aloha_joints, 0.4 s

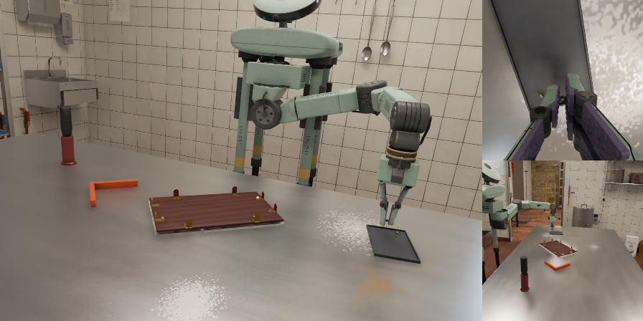R joints -89 107 95 83 73 87 12, 617 425 51, 0 0 -100, -9 -100 0, 6. Torso joints 544. Base. Camera 1493 331 403, -91 -30 -29, -34 94 8
[-1.561, 1.863, 1.658, 1.451, 1.270, 1.523, 0.217, 0.05, 0.544, 0.000, 0.000, 0.000]

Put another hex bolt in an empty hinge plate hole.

[-1.532, 1.907, 1.580, 1.616, 1.238, 1.545, 0.287, 0.04, 0.544, 0.000, 0.000, 0.000]
